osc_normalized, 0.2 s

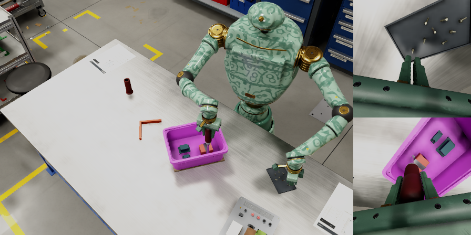R 537 -85 211, 0 0 -100, 8 -100 0, 35. L 513 359 40, -1 12 -99, -99 -12 0, 7. Base. Camera 1448 301 1521, -55 -34 -76, -47 88 -6

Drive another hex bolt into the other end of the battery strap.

[0.018, 0.010, 0.028, 0.000, 0.000, 0.000, 0.60, 0.000, 0.000, 0.000, 0.000, 0.000, 0.000, 0.85, 0.000, 0.000, 0.000]
